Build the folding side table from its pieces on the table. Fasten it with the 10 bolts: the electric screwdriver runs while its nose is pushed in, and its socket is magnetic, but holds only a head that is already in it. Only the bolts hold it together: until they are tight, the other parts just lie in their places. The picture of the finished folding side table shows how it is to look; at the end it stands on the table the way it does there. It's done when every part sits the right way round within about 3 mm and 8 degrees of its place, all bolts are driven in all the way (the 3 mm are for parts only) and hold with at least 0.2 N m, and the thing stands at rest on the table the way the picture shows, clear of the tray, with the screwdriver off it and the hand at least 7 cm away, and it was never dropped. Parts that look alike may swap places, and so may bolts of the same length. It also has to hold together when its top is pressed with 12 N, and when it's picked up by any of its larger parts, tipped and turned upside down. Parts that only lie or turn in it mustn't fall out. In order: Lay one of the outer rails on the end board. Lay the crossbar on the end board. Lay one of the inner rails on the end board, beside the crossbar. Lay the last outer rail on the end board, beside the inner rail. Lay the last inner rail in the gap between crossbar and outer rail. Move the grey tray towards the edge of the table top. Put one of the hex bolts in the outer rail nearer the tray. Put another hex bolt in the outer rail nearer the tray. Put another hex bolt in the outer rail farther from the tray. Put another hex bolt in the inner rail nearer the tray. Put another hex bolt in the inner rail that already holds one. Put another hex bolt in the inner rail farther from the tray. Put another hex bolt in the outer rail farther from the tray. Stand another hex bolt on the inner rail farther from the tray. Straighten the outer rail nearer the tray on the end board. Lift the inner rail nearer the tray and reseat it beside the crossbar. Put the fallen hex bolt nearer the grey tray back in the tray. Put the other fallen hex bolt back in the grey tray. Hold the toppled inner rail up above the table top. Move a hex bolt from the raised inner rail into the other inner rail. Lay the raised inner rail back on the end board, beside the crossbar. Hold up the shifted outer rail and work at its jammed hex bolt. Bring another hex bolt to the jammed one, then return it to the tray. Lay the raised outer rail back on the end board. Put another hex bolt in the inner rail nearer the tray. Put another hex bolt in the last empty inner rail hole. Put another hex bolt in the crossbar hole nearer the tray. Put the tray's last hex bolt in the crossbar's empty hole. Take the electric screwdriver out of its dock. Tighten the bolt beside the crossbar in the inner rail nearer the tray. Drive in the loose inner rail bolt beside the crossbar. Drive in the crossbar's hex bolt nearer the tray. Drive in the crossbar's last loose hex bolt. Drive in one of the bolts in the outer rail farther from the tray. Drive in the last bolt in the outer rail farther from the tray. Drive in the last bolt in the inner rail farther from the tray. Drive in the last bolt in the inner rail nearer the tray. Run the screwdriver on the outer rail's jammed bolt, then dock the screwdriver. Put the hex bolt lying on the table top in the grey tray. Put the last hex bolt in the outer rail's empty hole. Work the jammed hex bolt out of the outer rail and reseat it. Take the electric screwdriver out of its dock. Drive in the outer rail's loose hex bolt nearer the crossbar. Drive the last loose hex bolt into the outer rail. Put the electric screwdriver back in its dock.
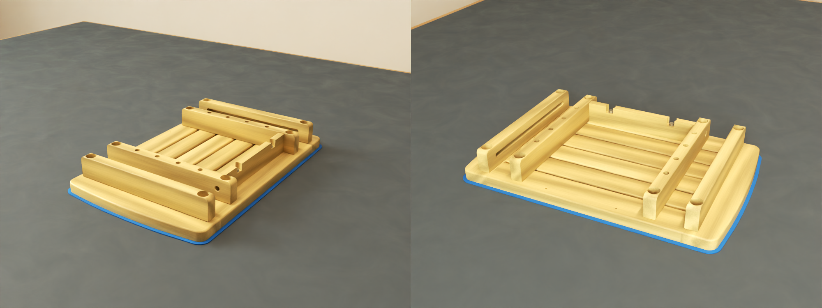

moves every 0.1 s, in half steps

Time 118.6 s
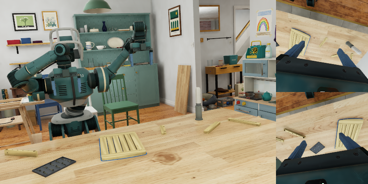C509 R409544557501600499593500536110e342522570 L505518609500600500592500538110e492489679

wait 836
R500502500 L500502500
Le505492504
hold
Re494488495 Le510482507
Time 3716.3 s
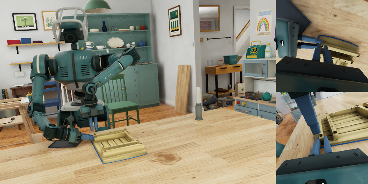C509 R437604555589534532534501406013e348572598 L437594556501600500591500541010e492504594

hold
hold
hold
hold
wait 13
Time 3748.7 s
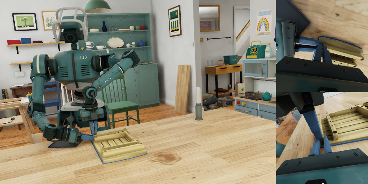C509 R437604555588533533534502406013e348572598 L437599556501600500591500542006e491508593

hold
hold
hold
hold
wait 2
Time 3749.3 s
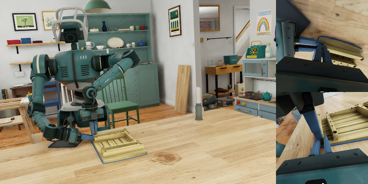C509 R437604555588533533534502406013e348572598 L437599556501600500591500542006e491508593

hold
hold
hold
hold
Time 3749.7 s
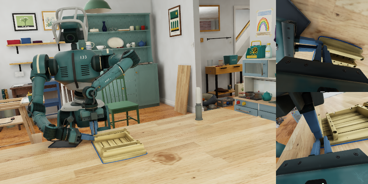C509 R437604555588533533534502406013e348572598 L437599556501600500591500542006e491508593

hold
hold
hold
hold
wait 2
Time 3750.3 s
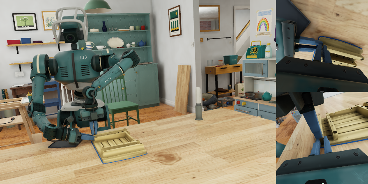C509 R437604555588533533534502406013e348572598 L437599556501600500591499542006e491508593

hold
hold
hold
hold
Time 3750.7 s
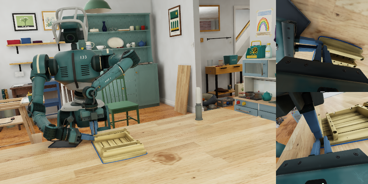C509 R437604555588533533534502406013e348572598 L437599556501600500591500542006e491508593

hold
hold
hold
hold
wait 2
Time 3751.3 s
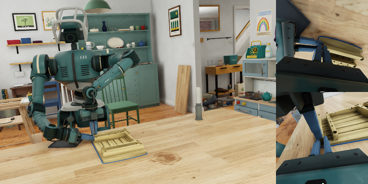C509 R437604555588533533534502406013e348572598 L437599556501600500591499542006e491508593

hold
hold
hold
hold
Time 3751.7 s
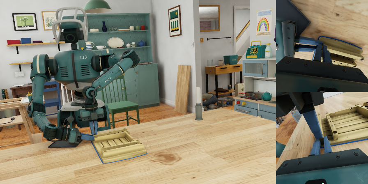C509 R437604555588533533534502406013e348572598 L437599556501600500591499542006e491508593

hold
hold
hold
hold
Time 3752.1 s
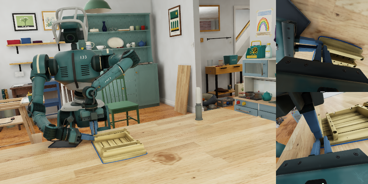C509 R437604555588533533534502406013e348572598 L437599556501600500591499542006e491508593

hold
hold
hold
hold
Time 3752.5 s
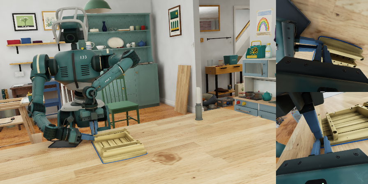C509 R437604555588533533534502406013e348572598 L437599556501600500591499542006e491508593

hold
hold
L500496500
R497514500
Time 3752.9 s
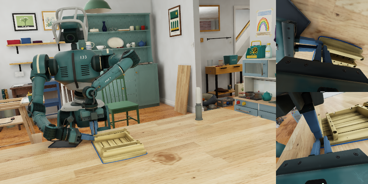C509 R437604555588533533534502406013e348572598 L437599556501600500591499542006e491508593

hold
hold
hold
hold
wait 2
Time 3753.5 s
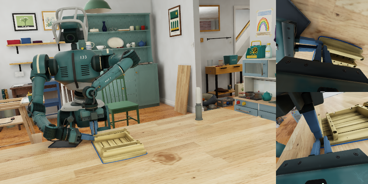C509 R437604555588533533534502406013e348572598 L437599556500600500591500542006e491508593

hold
hold
hold
hold
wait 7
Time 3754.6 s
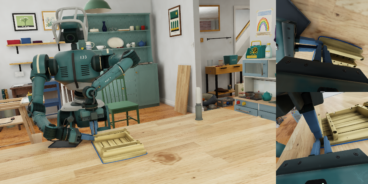C509 R437604555588534533534502406013e348572598 L437598556501600500591500542006e491508593

L501496498
hold
hold
hold
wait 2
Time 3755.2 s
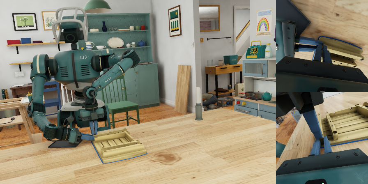C509 R437604555588534533534502406013e348572598 L437598556500600500591500542006e491508593

hold
hold
hold
hold
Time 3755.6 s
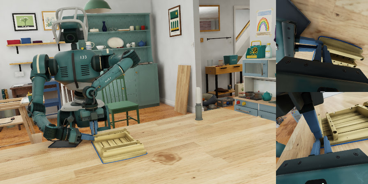C509 R437604555588534533534502406013e348572598 L437598556500600500591500542006e491508593

hold
hold
hold
hold
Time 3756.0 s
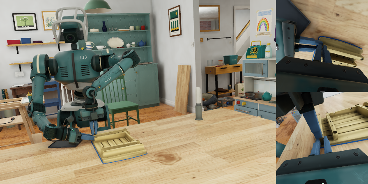C509 R437604555588534533534502406013e348572598 L437598556500600500591500542006e491508593

hold
hold
hold
hold
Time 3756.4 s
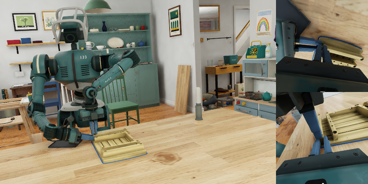C509 R437604555588534533534502406013e348572598 L437598556500600500591500542006e491508593

hold
hold
hold
hold
hold
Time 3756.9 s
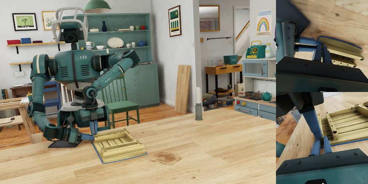C509 R437604555588534533534502406013e348572598 L437598556500600500591500542006e491508593

hold
hold
hold
hold
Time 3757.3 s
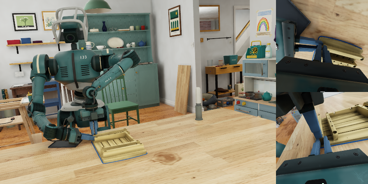C509 R437604555588534533534502406013e348572598 L437598556500600500591500542006e491508593

hold
hold
hold
hold
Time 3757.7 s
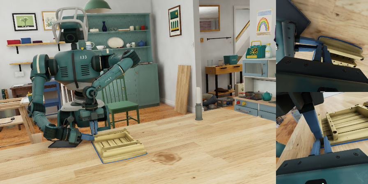C509 R437604555588534533534502406013e348572598 L437598556500600500591500542006e491508593

hold
hold
hold
hold
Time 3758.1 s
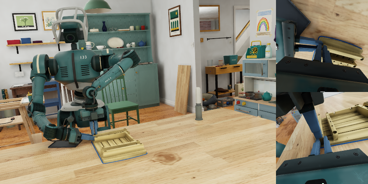C509 R437604555588534533534502406013e348572598 L437598556500600500591500542006e491508593

L500496500
hold
hold
hold
hold
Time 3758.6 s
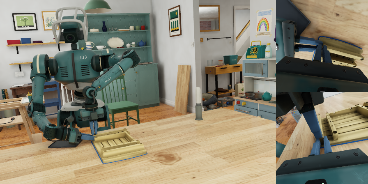C509 R437604555588534533534502406013e348572598 L437598556500600500591500542006e491508593

hold
R496514502
hold
L500494500
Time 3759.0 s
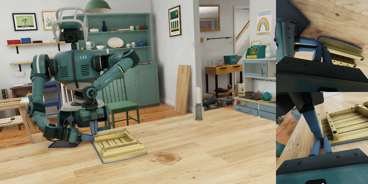C509 R437604555588534533534502406013e348572598 L437598556500600500591500542006e491508593

hold
hold
hold
hold
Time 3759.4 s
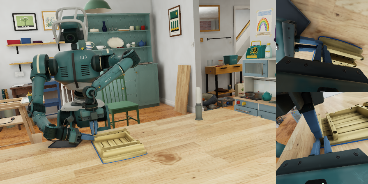C509 R437604555588534533534502406013e348572598 L437598556500600500591500542006e491508593

hold
hold
hold
hold
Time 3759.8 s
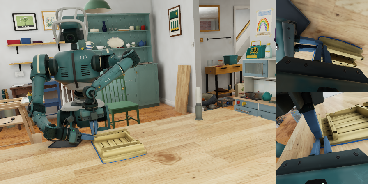C509 R437604555588534533534502406013e348572598 L437598556500600500591500542006e491508593

hold
hold
hold
hold
hold
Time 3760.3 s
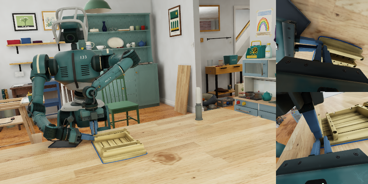C509 R437604555588534533534502406013e348572598 L437598556500600500591500542006e491508593

hold
hold
hold
hold
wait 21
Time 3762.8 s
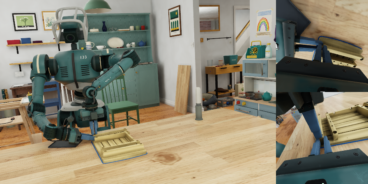C509 R437604555588534533534502406013e348572598 L437598556500600500591500542006e491508593

hold
hold
hold
hold
hold
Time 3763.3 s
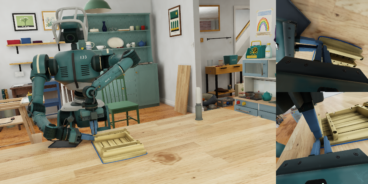C509 R437604555588534533534502406013e348572598 L437598556500600500591500542004e491508593

hold
hold
hold
hold
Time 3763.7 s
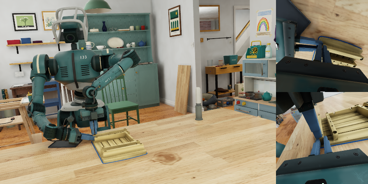C509 R437604555588534532534502406013e348572598 L437598556500600500591500542004e491508593

hold
hold
hold
hold
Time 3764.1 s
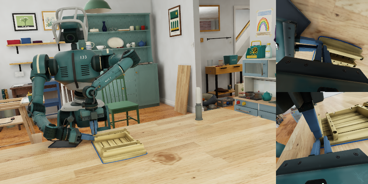C509 R437604555588534532534502406013e348572598 L437598556500600500591500542004e491508593

hold
hold
hold
hold
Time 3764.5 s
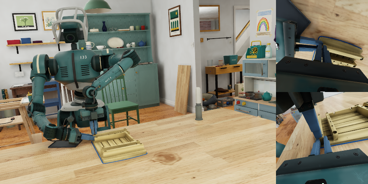C509 R437604555588534532534501406013e348572598 L437598556500600500591500542004e491508593

hold
hold
hold
R498514503
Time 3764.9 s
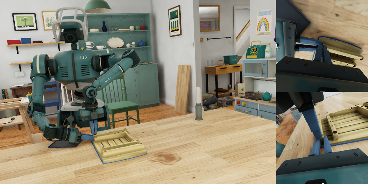C509 R437604555588534532534501406013e348572598 L437598556500600500591500542004e491508593

L498496499
hold
hold
hold
hold
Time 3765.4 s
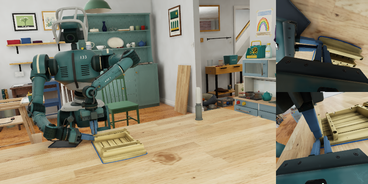C509 R437604555588534532534502406013e348572598 L437598556501600500591499542005e491507593

hold
hold
hold
hold
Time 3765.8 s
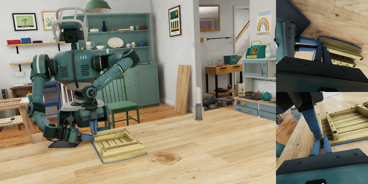C509 R437604555588534532534502406013e348572598 L437598556501600500591499542004e491507593

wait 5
L500498497
L501500498
hold
hold
L501500498500500500514
L501500498500500500506
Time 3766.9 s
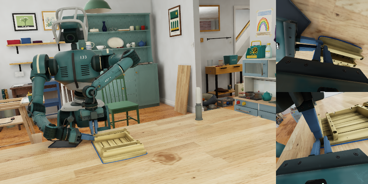C509 R437604555588534532534501406013e348572598 L437598556500600500591500542014e491507593

hold
hold
L502504501
L503506500
